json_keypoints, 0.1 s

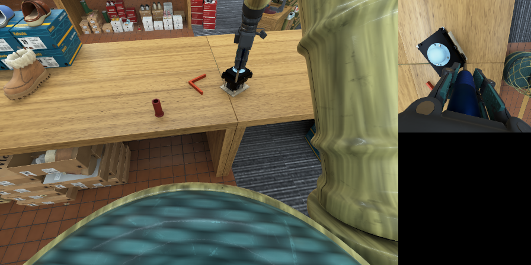R 874 -153 213, 2 2 -100, -99 11 -2, 31. Base. Camera 122 4 656, 59 3 -81, 6 -100 0
{"arm": {"points": [871.6, -155.4, 332.9, 899.7, -155.7, 213.4, 848.7, -150.1, 212.5]}, "base": [0.0, 0.0, 0.000]}

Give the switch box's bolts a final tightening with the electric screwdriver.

{"arm": {"points": [872.2, -155.1, 326.7, 884.3, -154.1, 206.9, 864.5, -151.9, 206.5]}, "base": [-0.2, 0.0, 0.000]}
